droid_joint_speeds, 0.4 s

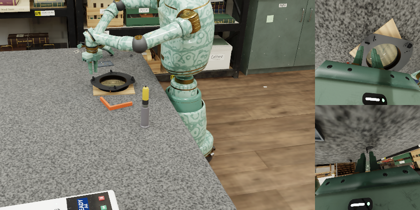R joints 94 34 -125 77 139 -120 45, 421 -351 30, -56 -44 -70, 61 -79 0, 12. L joints 83 17 -75 64 109 -111 22, 602 123 104, -1 -3 -100, -84 -54 2, 24. Torso joints 279. Base. Camera 816 2150 975, -25 -84 -47, -96 27 4

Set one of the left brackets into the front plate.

[-0.04, 0.05, 0.00, 0.04, -0.08, 0.05, -0.01, 0.89, 0.00, 0.00, 0.00, 0.00, 0.00, 0.00, 0.00, 0.79, 0.000, 0.000, 0.000, 0.000]
